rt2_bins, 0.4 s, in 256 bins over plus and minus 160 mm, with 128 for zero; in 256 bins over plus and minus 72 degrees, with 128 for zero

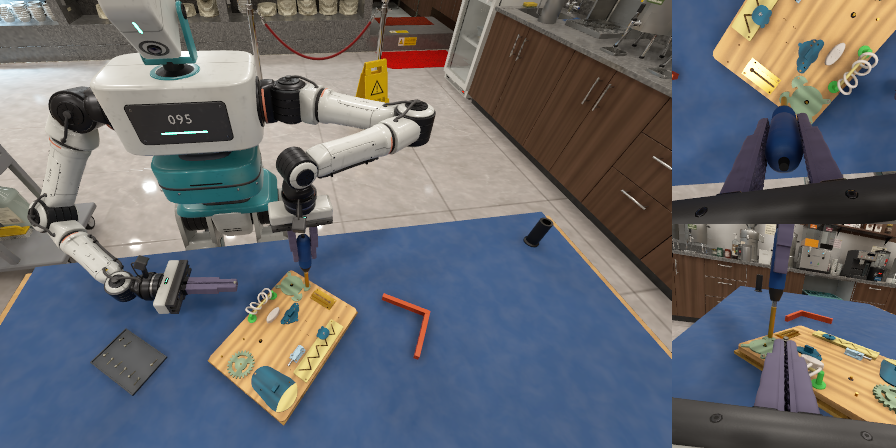R 360 51 87, 7 99 -8, 100 -7 0, 2. L 349 241 174, 0 0 -100, 8 -100 0, 33. Base. Camera 801 238 768, -67 12 -73, 15 99 2

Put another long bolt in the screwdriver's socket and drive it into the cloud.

0 128 128 128 128 128 128 255 128 121 150 128 128 128 210 128 128 128
